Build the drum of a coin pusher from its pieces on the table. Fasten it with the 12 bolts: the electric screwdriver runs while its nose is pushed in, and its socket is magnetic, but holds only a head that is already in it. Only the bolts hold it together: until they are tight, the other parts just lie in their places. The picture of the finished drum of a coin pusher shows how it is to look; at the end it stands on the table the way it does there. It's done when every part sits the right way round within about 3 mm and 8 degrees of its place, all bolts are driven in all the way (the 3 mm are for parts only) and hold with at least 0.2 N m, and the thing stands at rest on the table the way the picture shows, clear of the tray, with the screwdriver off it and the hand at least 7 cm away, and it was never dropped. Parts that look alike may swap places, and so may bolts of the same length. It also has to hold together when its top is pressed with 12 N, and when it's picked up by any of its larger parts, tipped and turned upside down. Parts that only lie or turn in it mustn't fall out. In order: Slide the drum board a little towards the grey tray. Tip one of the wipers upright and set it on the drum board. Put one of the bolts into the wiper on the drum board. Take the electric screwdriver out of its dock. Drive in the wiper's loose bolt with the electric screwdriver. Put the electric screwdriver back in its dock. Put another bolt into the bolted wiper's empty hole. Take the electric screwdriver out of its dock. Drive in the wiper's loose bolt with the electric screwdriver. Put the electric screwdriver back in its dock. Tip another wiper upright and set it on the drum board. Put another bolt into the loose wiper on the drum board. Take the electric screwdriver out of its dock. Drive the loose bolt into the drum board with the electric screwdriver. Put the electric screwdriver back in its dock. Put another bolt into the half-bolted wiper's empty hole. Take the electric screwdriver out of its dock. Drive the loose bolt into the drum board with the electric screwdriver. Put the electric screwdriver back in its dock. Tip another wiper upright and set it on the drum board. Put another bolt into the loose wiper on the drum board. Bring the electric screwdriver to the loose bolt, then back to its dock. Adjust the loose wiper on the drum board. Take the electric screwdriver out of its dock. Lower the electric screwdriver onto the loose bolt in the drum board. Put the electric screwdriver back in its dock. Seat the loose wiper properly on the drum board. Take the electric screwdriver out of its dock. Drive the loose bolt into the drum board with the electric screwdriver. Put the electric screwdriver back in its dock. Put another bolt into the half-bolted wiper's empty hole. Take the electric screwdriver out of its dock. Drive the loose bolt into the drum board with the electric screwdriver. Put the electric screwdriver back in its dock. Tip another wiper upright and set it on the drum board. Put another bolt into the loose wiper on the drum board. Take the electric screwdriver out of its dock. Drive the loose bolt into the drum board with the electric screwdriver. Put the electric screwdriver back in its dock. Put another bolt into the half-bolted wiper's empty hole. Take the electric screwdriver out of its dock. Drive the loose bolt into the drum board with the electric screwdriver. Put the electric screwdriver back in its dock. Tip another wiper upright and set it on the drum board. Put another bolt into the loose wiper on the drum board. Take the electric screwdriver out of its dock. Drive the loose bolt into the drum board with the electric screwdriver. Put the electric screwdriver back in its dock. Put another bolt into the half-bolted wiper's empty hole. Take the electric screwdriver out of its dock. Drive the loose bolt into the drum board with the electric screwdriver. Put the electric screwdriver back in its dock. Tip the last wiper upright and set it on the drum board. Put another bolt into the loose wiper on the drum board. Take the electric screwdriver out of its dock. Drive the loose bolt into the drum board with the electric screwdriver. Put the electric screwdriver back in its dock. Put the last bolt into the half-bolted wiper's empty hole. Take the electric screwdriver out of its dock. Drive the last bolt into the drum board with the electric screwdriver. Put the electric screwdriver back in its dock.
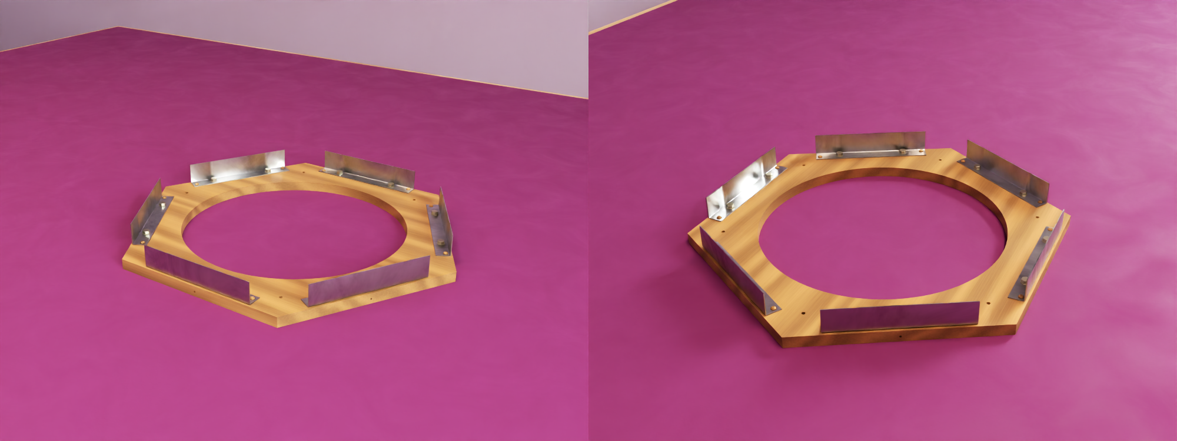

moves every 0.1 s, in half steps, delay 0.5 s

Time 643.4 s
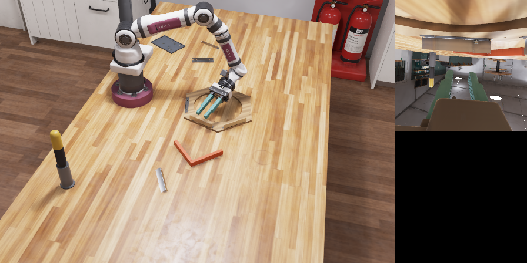C542 R504761563438534429574496433039

R413480454498562462500
R415480455496560463500
R416478458491562463500
R417478456488562464500
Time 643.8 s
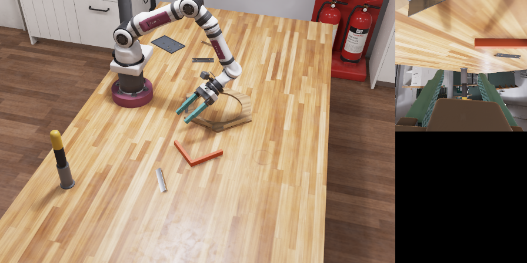C542 R485756553427557463538489408056

R417480456486562465500
R417480456481562465500
R417480456478564467500
R419482457477564469500
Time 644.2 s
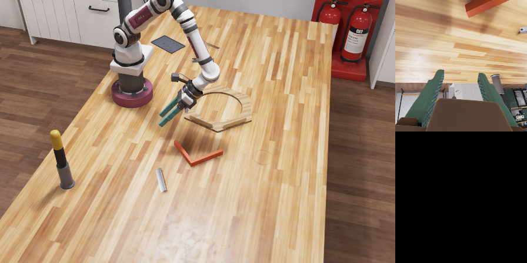C542 R467752544436576492491482402056

R419484457473564472500
R419484457473562474500
R419482457469562477500
R419482457468564478500
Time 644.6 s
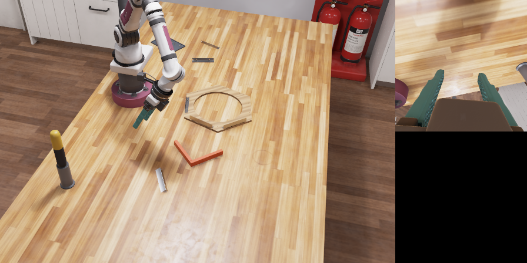C542 R449748535458591507445480419056

R420482458467564482500
R421484456466564484500
R419484455465564486500
R416484454464564487500
